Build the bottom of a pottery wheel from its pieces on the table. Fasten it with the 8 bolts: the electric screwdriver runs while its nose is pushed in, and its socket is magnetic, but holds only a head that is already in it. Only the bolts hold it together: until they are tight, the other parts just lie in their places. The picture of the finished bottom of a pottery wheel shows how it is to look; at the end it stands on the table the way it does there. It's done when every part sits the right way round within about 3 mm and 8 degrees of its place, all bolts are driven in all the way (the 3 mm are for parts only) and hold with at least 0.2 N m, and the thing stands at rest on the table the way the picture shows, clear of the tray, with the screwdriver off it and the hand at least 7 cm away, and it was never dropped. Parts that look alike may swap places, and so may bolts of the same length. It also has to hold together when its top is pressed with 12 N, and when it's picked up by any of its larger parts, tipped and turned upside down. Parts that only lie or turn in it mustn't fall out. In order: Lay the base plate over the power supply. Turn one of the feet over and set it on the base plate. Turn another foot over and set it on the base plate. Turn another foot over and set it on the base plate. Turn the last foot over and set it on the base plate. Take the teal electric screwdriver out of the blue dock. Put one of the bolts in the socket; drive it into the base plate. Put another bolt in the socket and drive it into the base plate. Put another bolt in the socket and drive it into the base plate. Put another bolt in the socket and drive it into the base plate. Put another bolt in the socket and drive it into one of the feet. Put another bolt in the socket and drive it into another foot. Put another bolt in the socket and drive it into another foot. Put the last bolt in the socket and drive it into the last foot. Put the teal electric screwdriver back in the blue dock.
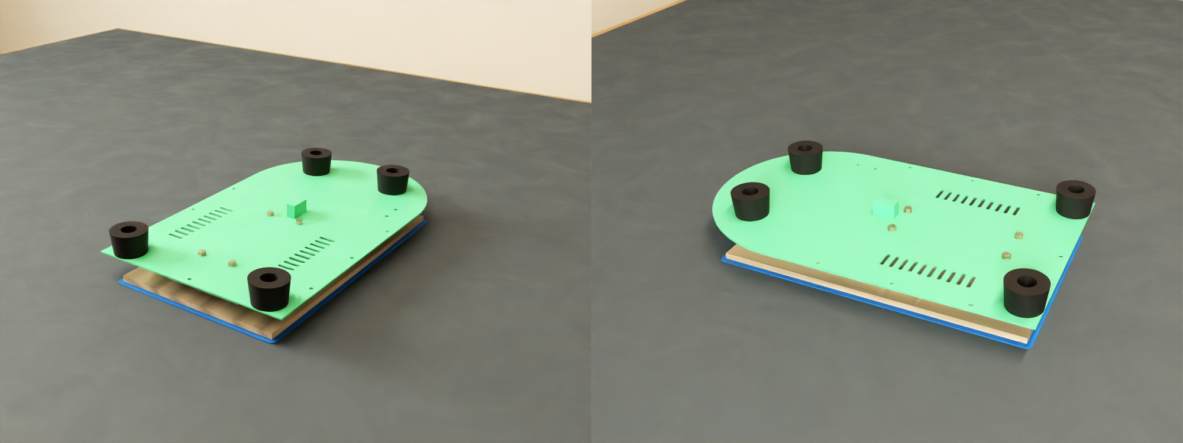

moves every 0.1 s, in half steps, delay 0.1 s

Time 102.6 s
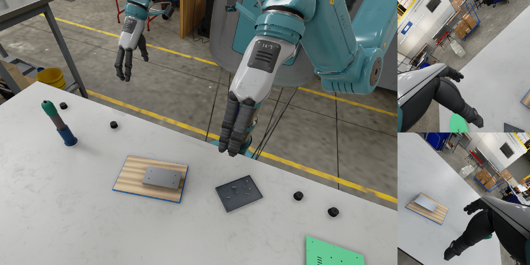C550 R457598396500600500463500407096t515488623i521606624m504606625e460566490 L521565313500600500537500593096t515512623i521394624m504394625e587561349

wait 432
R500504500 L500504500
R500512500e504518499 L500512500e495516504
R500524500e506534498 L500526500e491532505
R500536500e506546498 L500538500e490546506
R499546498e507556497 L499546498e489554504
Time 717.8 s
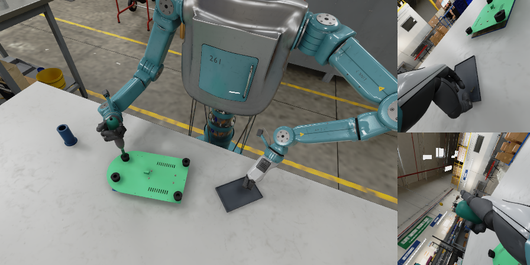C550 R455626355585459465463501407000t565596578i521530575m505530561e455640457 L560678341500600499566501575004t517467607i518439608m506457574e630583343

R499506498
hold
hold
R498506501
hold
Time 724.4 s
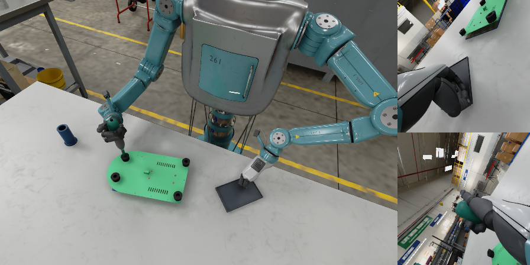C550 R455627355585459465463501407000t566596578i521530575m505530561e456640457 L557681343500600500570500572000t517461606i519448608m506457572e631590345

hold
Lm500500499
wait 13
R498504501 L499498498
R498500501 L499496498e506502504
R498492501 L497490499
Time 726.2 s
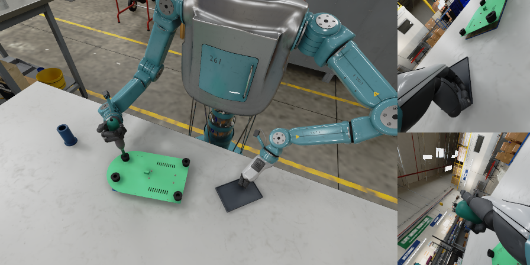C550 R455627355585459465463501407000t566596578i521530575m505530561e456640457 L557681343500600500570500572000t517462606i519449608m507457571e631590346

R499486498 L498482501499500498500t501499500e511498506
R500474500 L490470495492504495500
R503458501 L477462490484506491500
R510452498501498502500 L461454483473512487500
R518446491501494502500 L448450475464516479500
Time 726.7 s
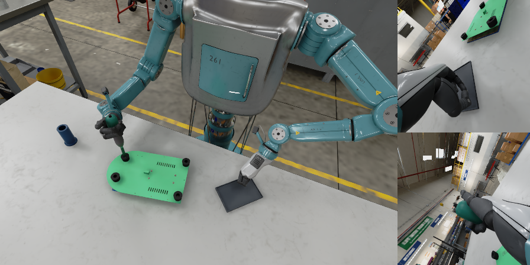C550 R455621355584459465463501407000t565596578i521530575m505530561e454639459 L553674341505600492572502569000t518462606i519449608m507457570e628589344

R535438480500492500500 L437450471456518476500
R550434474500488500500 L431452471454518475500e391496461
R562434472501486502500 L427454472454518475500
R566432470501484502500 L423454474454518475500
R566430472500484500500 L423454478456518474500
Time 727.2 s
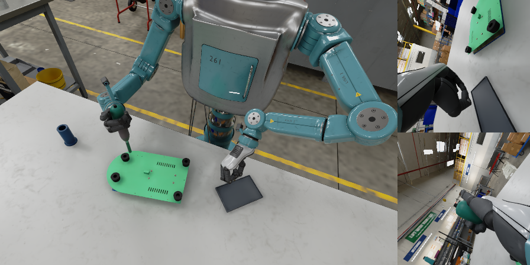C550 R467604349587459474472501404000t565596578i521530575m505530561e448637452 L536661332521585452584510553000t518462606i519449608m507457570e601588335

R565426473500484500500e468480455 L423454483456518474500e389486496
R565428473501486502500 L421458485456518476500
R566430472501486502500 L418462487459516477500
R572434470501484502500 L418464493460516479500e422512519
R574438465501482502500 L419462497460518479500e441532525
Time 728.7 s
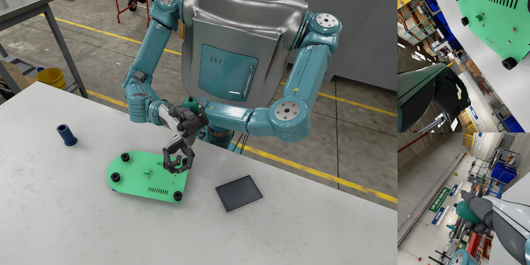C550 R514575331591459509511501401000t565596578i521530575m505530560e451626414 L495638326521522405598499522000t517461606i519449608m507457570e564594343

R500500500498500501500
hold
hold
hold
hold
hold
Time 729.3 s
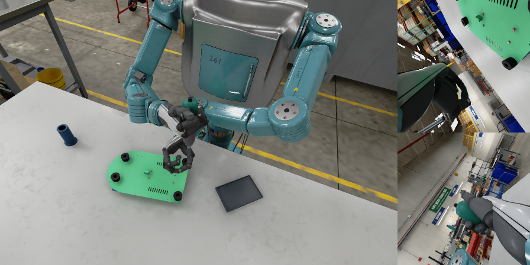C550 R514576331590458509511501401000t565596578i521530575m505530560e451626414 L495638326521522405598500522000t517461606i519449608m507457570e564594343

hold
hold
hold
hold
hold
hold
hold
hold
hold
hold
hold
hold
hold
hold
Lt501499500
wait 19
R500500500
R496504501501496502500
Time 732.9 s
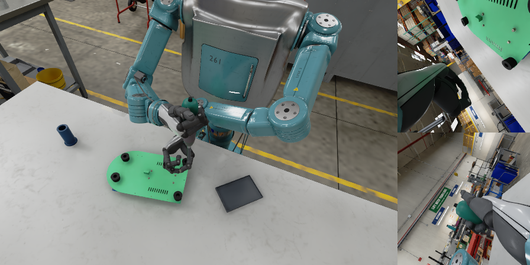C550 R514576331590458509511501401000t565596578i521530575m505530560e451626414 L495638326521522405598500522000t518461606i519449608m507457570e564594343

R493508503500490500500
R487512505500482500500
R484516508501478502500
R481516512501476502500
R481518512501474502500
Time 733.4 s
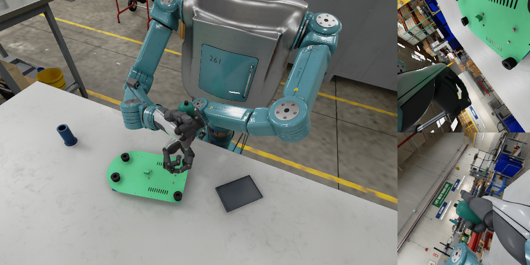C550 R511579333588458521524502403000t565596578i521530575m505530560e452625413 L495638326521522405598500522000t518461606i519449608m507457570e564594343

R482518509499474503500
R483518506499474503500
R489518504501474502500
R493518503499474503500 Lt499498499
R498516501499476503500
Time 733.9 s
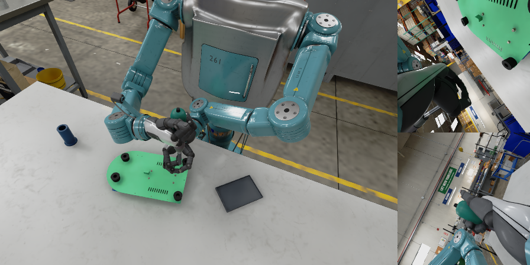C550 R506585335580459543548502412000t565596578i521530575m505530560e453621407 L495638326521522405598500522000t518461606i519449608m507457570e564594343

R502512499499480503500
R502508499501484502500
R503504501501490502500
hold
L501498502
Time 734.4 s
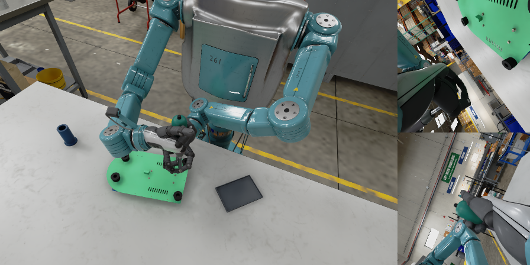C550 R506587336575459552558503419000t565596578i521530575m505530560e455617402 L495638326521522405598500522000t517461606i519449608m507457570e564594343

hold
R500500500498500501500
hold
hold
hold
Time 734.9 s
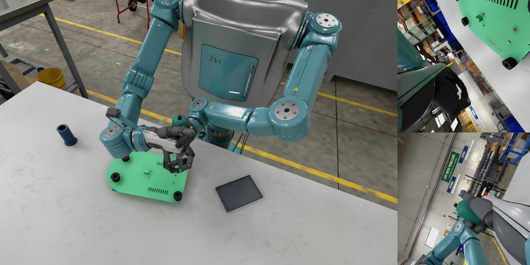C550 R506587336575459552558503419000t565596578i521530575m505530560e455617402 L496638326521522405598500522000t517461606i519449608m507457570e564594343

Lt501499499
hold
hold
hold
hold
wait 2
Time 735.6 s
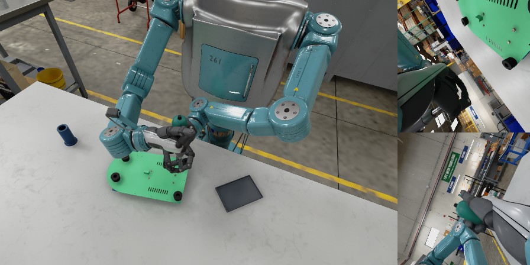C550 R506587336575459552558503419000t565596578i521530575m505530560e455617402 L496638326521522405598500522000t517462606i519449608m507457570e564594343

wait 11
L500496500503498501500
L498492501506496504500
L498492501506496504500
L500494500
L500496500
L499496498
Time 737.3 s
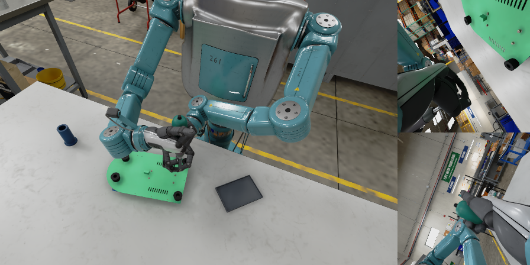C550 R506587336575459552558503419000t565596578i521530575m505530560e455617402 L495637326523525406597501524000t517462606i519449608m507457570e565594343

L500496500
L503498501
L501498502
hold
R500498500 L496498501
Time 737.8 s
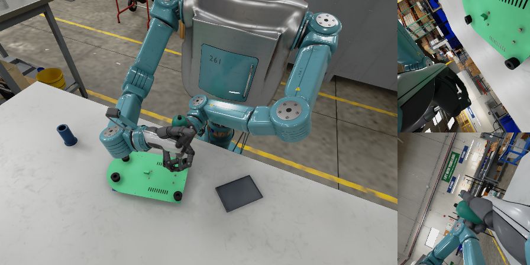C550 R506587336575459552558503419000t565596578i521530575m505530560e455617402 L496636326523525406597501524000t517462606i519449608m507457570e565594343

L497498499
hold
L502498499
hold
L501498502
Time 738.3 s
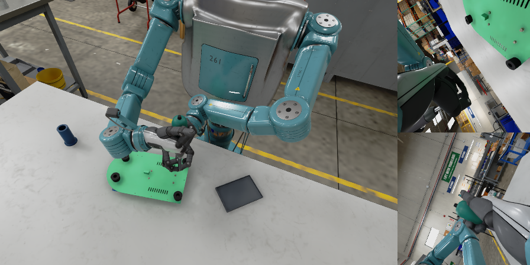C550 R506587336575459552558503419000t565596578i521530575m505530560e455617402 L495636326523525406597501524000t518462606i519449608m507457570e565594343

L499498503
L498498501
hold
hold
L502502499
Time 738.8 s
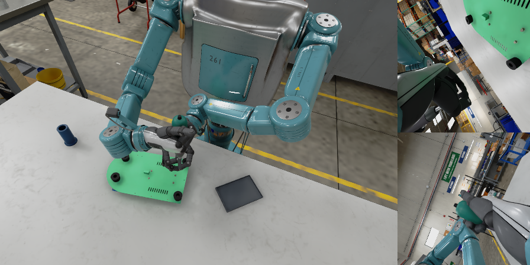C550 R506587336575459552558503419000t565596578i521530575m505530560e455617402 L495635326523525406597501524000t518462606i519449608m507457570e565594343

L502506499
L500510500
L500512500
L500510500
L500508500
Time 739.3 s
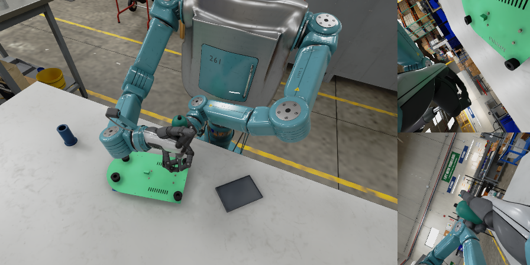C550 R506587336575459552558503419000t565596578i521530575m505530560e455617402 L495637326523525406597501524000t518461606i519449608m507457570e565595343

L500506500t500499500
hold
hold
hold
hold
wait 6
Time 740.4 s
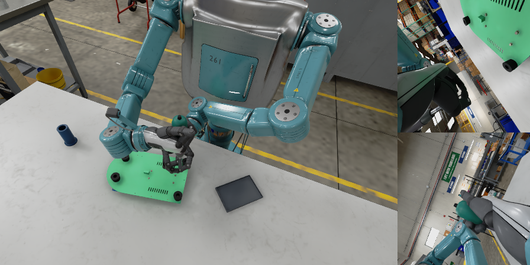C550 R506587336575459552558503419000t565596578i521530575m505530560e455617402 L495638326523525406597501524000t518461606i519449607m507457570e565595343

hold
hold
hold
hold
hold
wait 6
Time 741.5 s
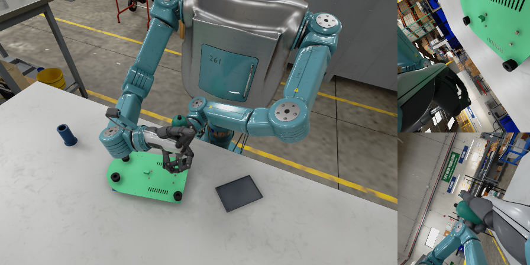C550 R506587336575459552558503419000t565596578i521530575m505530560e455617402 L495638326523525406597501524000t518461606i519449607m507457570e565595343

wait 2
L500502500t500501500i500499500m500500501
R502496499 L501504502t500503500i499494500m500500502
R501490497 L499506503t500506501i499491500
R499484498 L499508503m500500502
R496478500 L495510510i499495500m500500502
R491474504 L493510522t500501500e494518511
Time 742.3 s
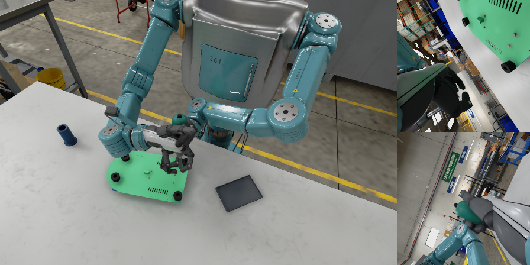C550 R506584335575459552558503419000t565596578i521530575m505530560e454616401 L495640327523525406597501524003t518466607i518440607m507457573e564597344

R479478506500504500500 L494508528e495528515
R464484507500508500500e469502519 L494508528
R448494509501512502500 L494506524
R436506512499512503500 L495502515
R428522513498514501500
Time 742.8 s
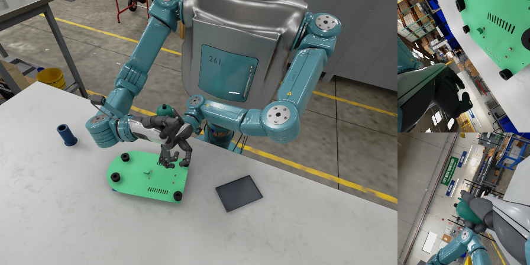C550 R495582337579459546552503415000t565596578i521530575m505530560e447617406 L493642333523525406597501524003t518466606i518439607m507457574e562601347

R426538509498516501500 L501498502
R424548508500520500500 L507494495
R424554508500524500500 L513486489
R424556508498528501500 L523472476
R425556505499530503500e480514544 L534458466
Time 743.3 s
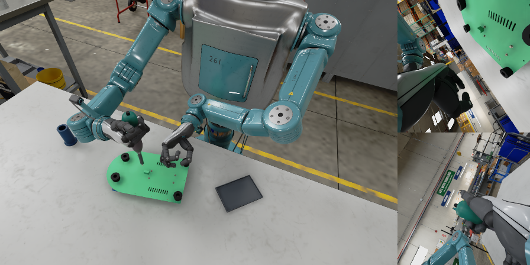C550 R473596339587459527531503405000t565596578i521530575m505530560e441622417 L497638330523525406597501524003t518466606i518439607m507457574e565599345

R424556503499532503500 L543446456
R425556505498532501500 L549440449
R429556506500530500500 L552436446
R438552505500526500500 L555434442e569444469
R456546502498520501500 L552434441
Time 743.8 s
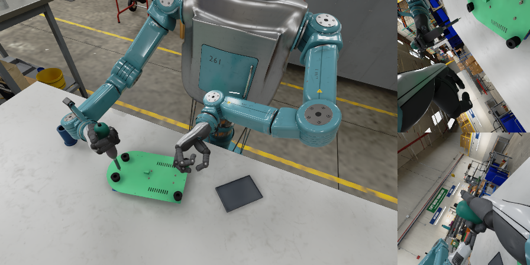C550 R456609339591459505506503400000t565596578i521530575m505530560e439626427 L509623318522525406597501523003t518466606i518439607m507457574e582587335

R472542500499512503500 L551436442
R487534501501506502500 L548440447
R496526500 L542448454
R500520500 L529460465
R502512499 L519472478
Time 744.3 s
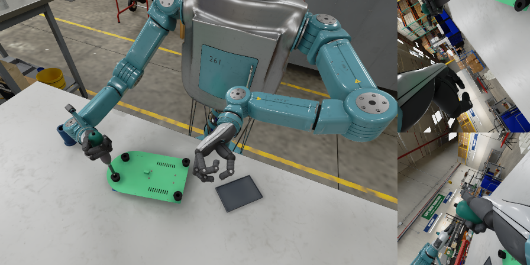C550 R452619338591459499500503400000t565596578i521530575m505530560e440626426 L521608304523525406597501524004t518466606i518439607m507457574e599576333

R502506499 L511486489e513482499
L505496496
hold
hold
hold
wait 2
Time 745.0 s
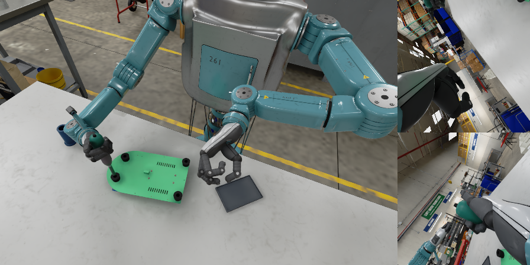C550 R452619338591460499500503400000t565596578i521530575m505530560e440627426 L521607303523525406597501524004t518466606i518439607m507457574e600574333

hold
hold
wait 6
R501502502
R501506502
R501510502
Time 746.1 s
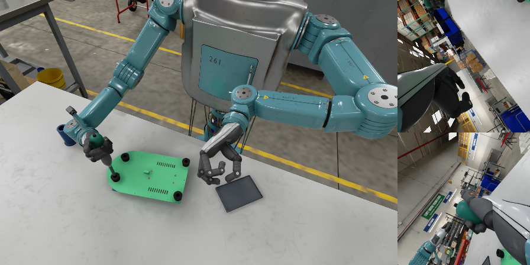C550 R452620339591460499500503400000t565596578i521530575m505530560e440627426 L521607303523525406597501524004t518466606i518439607m507457574e600574333

R501510502
R500510500
R500508500
R500506500e497492497
hold
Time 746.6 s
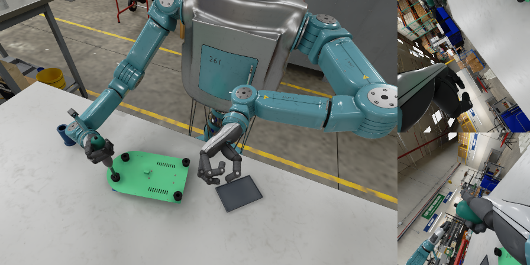C550 R452623339591460499500503400000t565596578i521530575m505530560e441626425 L521607303523525406597501524004t518466606i518439607m507457574e600574333

R501500502
hold
R500502500
R500502500
R500502500
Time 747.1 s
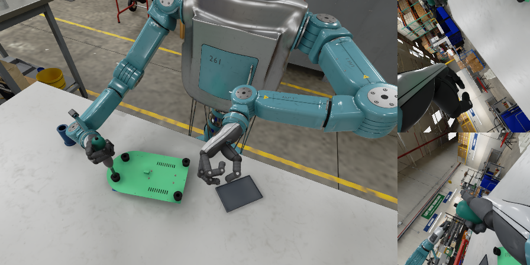C550 R452623339591460499500503400000t565596578i521530575m505530560e441626424 L521607303523525406597501524004t518466606i518439607m507457574e600574333

R500504500
hold
hold
R500504500
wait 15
R500502500
R500498500
R498494501
R498488501
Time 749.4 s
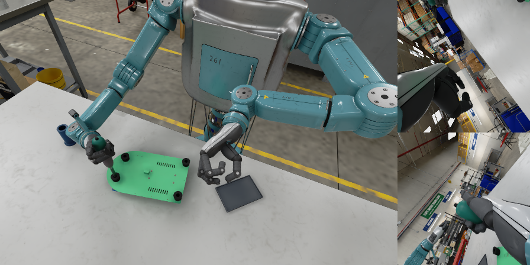C550 R452623339592460499500503400000t565596578i521530575m505530560e441626425 L521607303523525406597501524004t518466606i518439607m507457574e600574333

R500484500
R500486500
R500488500
R500488500
R500490500
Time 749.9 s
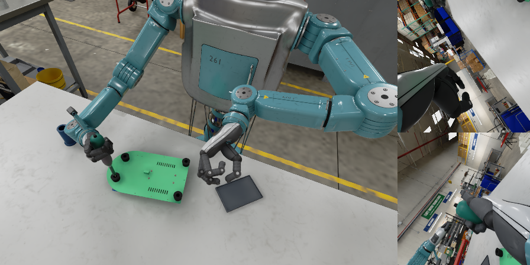C550 R452620339591460499500503400000t565596578i521530575m505530560e440626426 L521607303523525406597501524004t518466606i518439607m507457574e600574333

hold
hold
hold
hold
hold
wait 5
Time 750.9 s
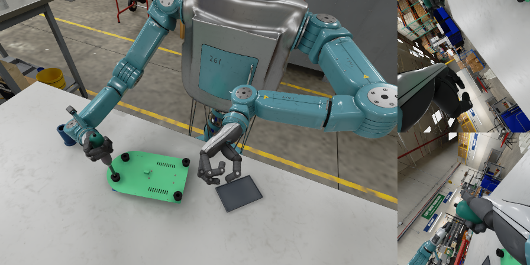C550 R452619339591460499500503400000t565596578i521530575m505530560e440626426 L521607303523525406597501524004t518466606i518439607m507457574e600574333

hold
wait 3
R500502500
R500506500
R499508498
R499508498
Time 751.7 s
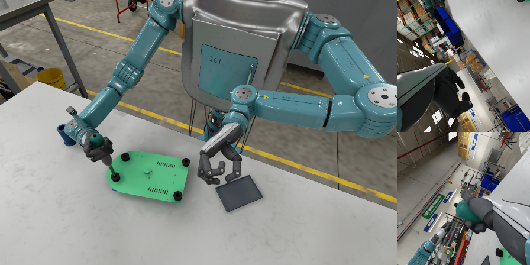C550 R452621339591460499500503400000t565596578i521530575m505530560e440626425 L521607303523525406597501524004t518466606i518439607m507457574e600574333

R502510499
R502508499
R502506499
R500502500
R501502502
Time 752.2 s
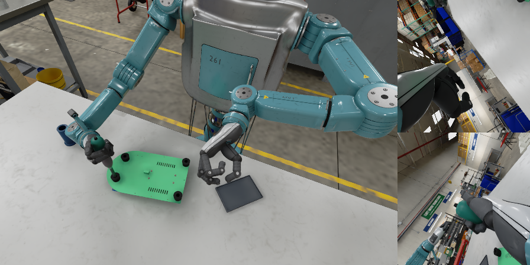C550 R452623339591460499500503400000t565596578i521530575m505530560e441626424 L521607303523525406597501524004t518466606i518439607m507457574e600574333

R500502500
R500502500
R500502500
R500502500
R500502500
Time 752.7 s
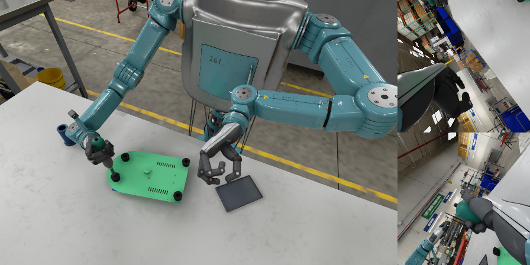C550 R452624339591459499500503400000t565596578i521530575m505530560e441626424 L521607303523525406597501524004t518466606i518439607m507457574e600574333

R500502500
hold
hold
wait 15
R502500499
R502502499
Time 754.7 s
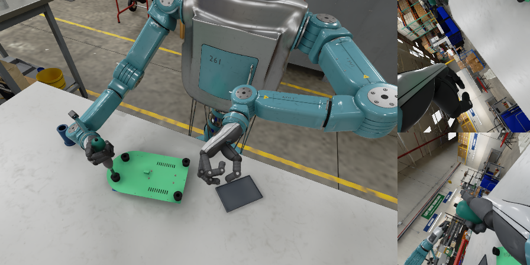C550 R452624339591460499500503400000t565596578i521530575m505530560e441626423 L521607303523525406597501524004t518466606i518439607m507457574e600574333

R502504499
R502504499
R502502499
R503500501
hold
